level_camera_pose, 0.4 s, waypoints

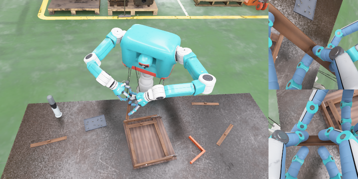R 5 886 706, 70 72 -2, -58 55 -60, 26, tips 0 -19 123, 20 0 123, 0 20 123, -20 0 123. L 19 889 649, -70 70 13, -70 -71 1, 2, tips 0 8 123, 75 0 122, 0 -8 123, -82 0 120. Base. Camera 1105, 3 76 65, 100 -4 0
R501722427570572498442555440026t500500500i500500500m500500500r500500500 L505722412430570513430429501002t500500500i500500500m500500500r500500500 B500500500

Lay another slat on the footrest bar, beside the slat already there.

R494715427570572498442555440027t500499501 L505722412430570512430429501000t500486492m500519487r497500498
